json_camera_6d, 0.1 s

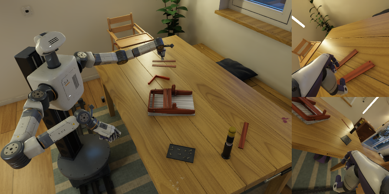R -194 233 1206, 8 77 63, 100 -5 -7, 24, tips 17 19 106, 17 74 107, 7 43 75, -10 40 66, -21 39 59. L 154 -337 1924, 7 77 63, -20 63 -75, 25, tips 17 -19 107, 17 -74 108, 6 -44 74, -10 -40 66, -21 -39 60. Base. Camera 1037, -7 -77 -63
{"right": {"position": [-0.194, 0.233, 1.206], "rotation": [0.021, -0.631, 0.776, 0.997, -0.048, -0.066], "gripper": 0.024, "thumb": [0.017, 0.019, 0.106], "index": [0.017, 0.074, 0.107], "middle": [0.007, 0.043, 0.075], "ring": [-0.010, 0.040, 0.066], "little": [-0.021, 0.039, 0.059]}, "left": {"position": [0.154, -0.337, 1.924], "rotation": [0.976, 0.075, -0.203, -0.204, 0.630, -0.749], "gripper": 0.025, "thumb": [0.017, -0.019, 0.107], "index": [0.017, -0.074, 0.108], "middle": [0.006, -0.044, 0.074], "ring": [-0.010, -0.040, 0.066], "little": [-0.021, -0.039, 0.060]}, "base": [0.000, 0.000, 0.000]}

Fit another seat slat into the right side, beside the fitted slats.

{"right": {"position": [-0.194, 0.233, 1.206], "rotation": [0.021, -0.630, 0.776, 0.997, -0.048, -0.066], "gripper": 0.024, "thumb": [0.017, 0.019, 0.106], "index": [0.017, 0.074, 0.107], "middle": [0.007, 0.043, 0.075], "ring": [-0.010, 0.040, 0.066], "little": [-0.021, 0.040, 0.059]}, "left": {"position": [0.154, -0.308, 1.949], "rotation": [0.973, 0.083, -0.213, -0.217, 0.629, -0.746], "gripper": 0.025, "thumb": [0.017, -0.019, 0.107], "index": [0.016, -0.075, 0.108], "middle": [0.006, -0.044, 0.074], "ring": [-0.010, -0.040, 0.066], "little": [-0.021, -0.039, 0.060]}, "base": [0.000, 0.000, 0.000]}
